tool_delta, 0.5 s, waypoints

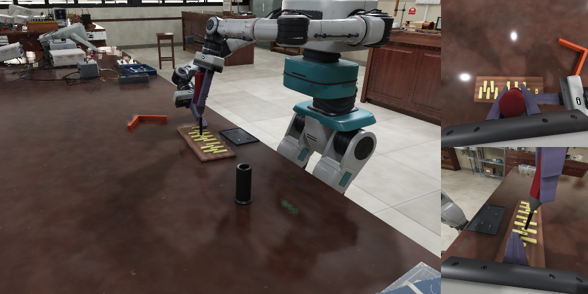R -66 454 1232, 40 58 -71, -87 0 -49, 0. L -80 342 1169, -27 95 -16, -51 0 86, 33. Base. Camera 489, 0 40 91, 100 0 0

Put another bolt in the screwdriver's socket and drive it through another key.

R508498491500498500500 L507460456493501498467 B500500500
